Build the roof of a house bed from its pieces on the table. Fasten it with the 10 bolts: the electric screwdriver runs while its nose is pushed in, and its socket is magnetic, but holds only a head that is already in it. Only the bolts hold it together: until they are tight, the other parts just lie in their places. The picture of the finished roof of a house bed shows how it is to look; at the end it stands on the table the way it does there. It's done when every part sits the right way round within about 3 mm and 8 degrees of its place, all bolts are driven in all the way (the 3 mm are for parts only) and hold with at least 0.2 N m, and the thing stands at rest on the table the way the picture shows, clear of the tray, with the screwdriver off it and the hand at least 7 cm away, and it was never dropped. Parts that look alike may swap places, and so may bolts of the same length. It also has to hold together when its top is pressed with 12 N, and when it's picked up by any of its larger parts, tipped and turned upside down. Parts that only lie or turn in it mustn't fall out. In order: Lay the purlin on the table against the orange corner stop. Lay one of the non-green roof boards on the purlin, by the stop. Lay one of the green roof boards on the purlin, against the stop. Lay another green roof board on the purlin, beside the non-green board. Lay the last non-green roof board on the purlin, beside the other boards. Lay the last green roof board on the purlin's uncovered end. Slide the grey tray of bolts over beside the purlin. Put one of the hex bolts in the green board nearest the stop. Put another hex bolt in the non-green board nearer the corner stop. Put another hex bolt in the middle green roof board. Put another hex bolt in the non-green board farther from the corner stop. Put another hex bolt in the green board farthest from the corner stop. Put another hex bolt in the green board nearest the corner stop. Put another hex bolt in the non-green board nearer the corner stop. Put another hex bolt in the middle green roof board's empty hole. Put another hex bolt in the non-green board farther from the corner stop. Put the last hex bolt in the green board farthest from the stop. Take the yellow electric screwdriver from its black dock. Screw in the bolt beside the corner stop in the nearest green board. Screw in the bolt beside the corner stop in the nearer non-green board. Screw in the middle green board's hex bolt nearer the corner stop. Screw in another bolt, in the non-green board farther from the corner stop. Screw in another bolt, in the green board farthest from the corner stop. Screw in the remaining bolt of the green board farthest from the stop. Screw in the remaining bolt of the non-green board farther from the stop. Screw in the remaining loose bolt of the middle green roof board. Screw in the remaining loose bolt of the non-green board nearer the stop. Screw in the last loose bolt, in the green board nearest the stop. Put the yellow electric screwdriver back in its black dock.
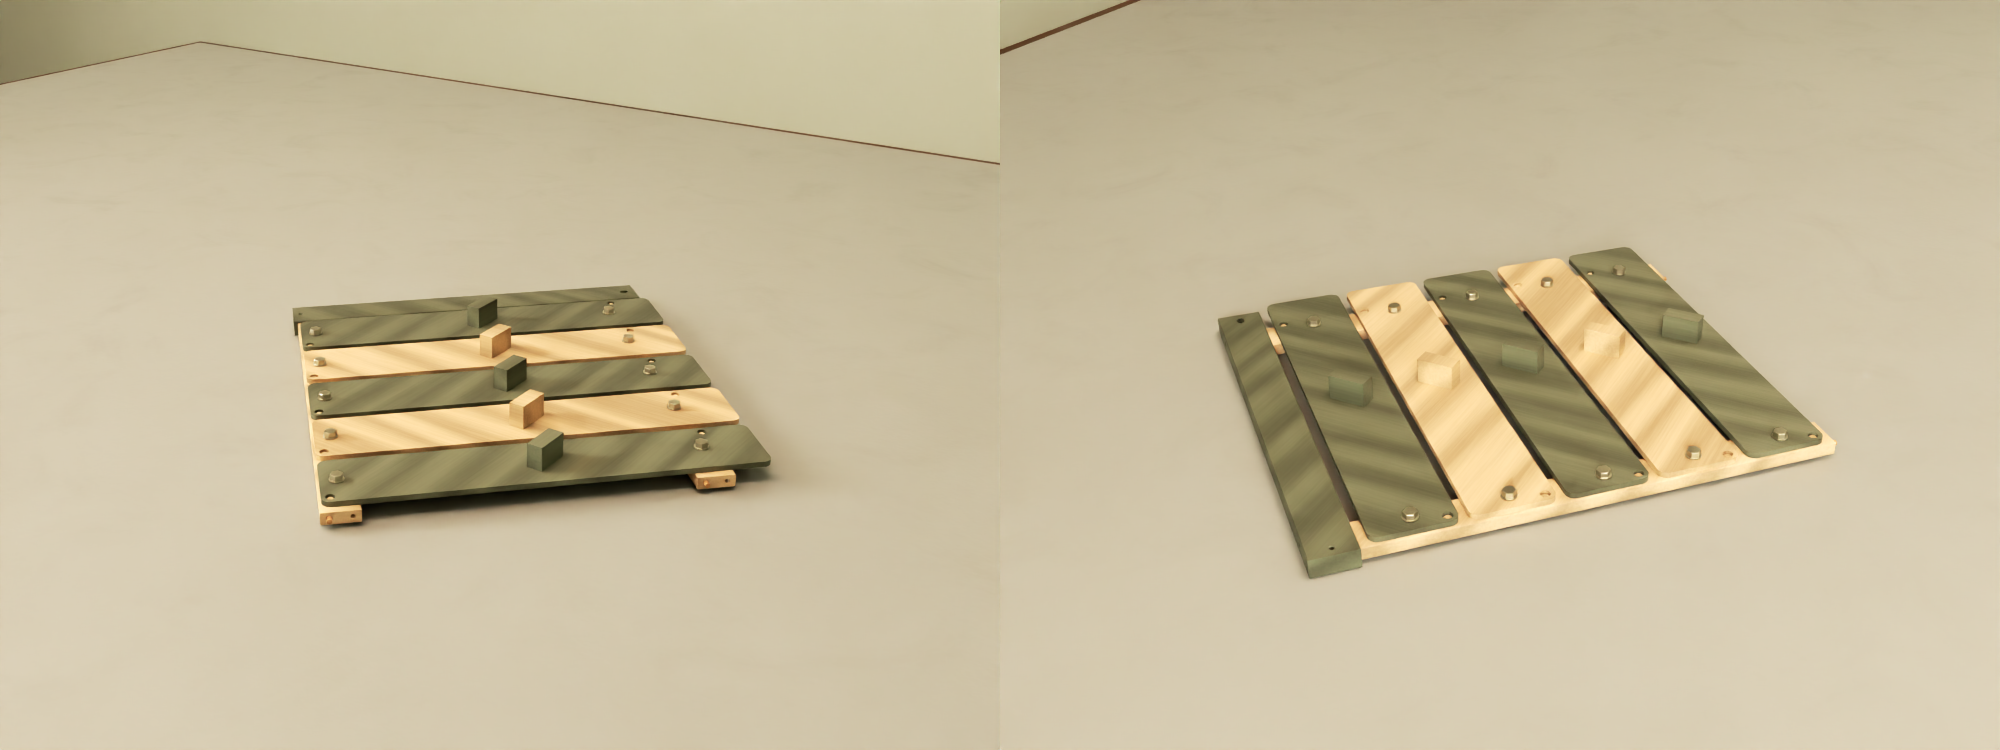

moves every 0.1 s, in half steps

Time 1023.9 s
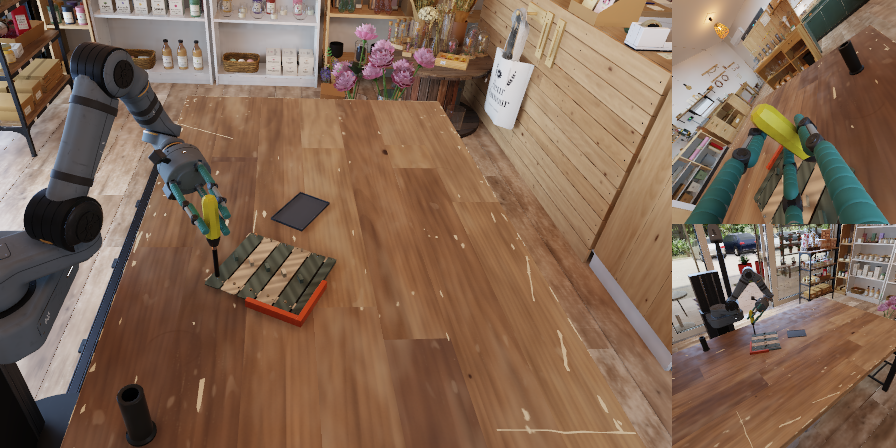C537 R450659457556524421418501443045e397593484

hold
hold
hold
hold
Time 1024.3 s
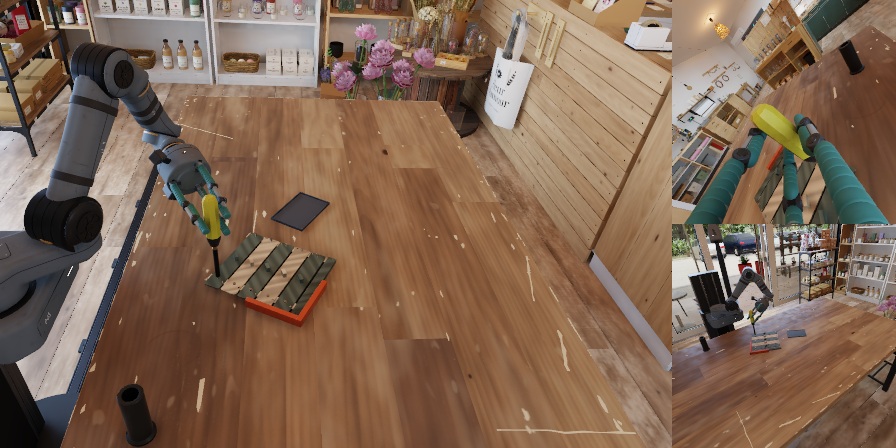C537 R450659457556524421418501443045e397593484

hold
hold
hold
hold
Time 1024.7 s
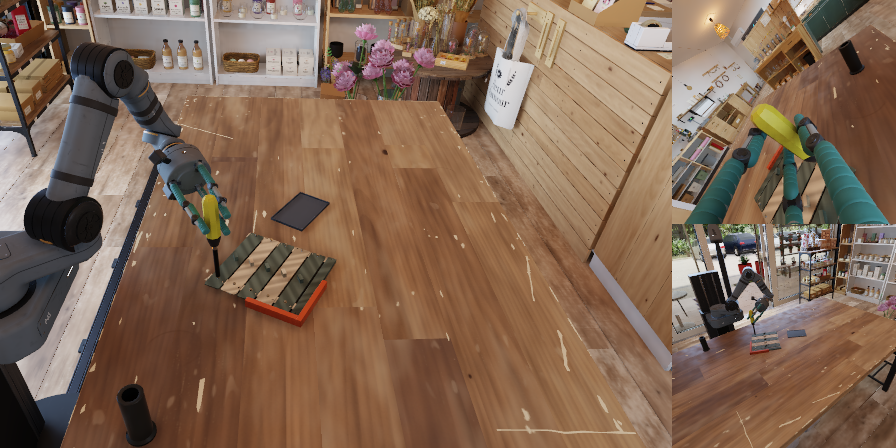C537 R450659457556524421418501443045e397593484

hold
hold
hold
hold
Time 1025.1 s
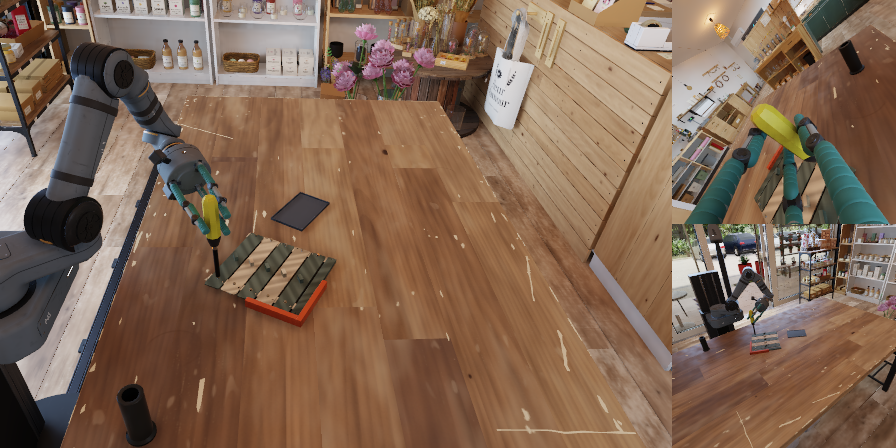C537 R450659457556524421418501443045e397593484

hold
hold
hold
hold
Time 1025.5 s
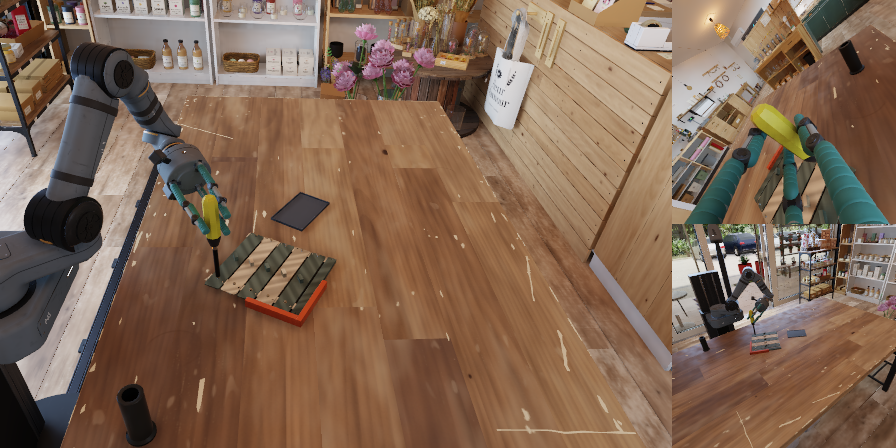C537 R450659457556524421418501443045e397593484

hold
hold
hold
hold
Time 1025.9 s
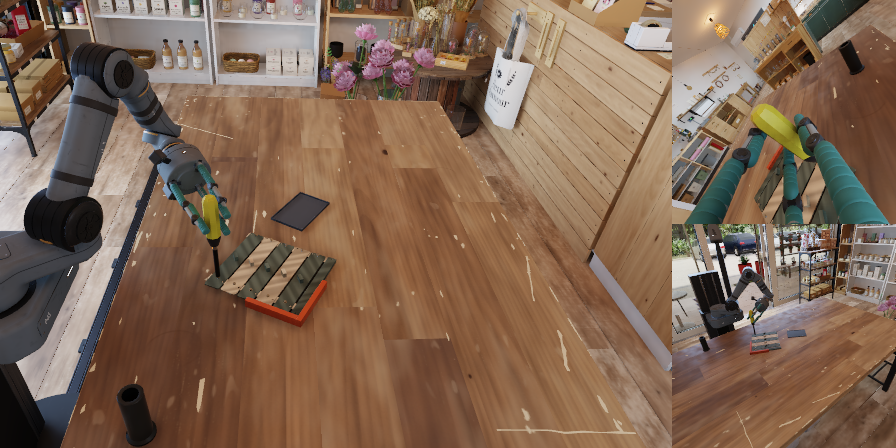C537 R450659457556524421418501443045e397593484

hold
hold
hold
hold
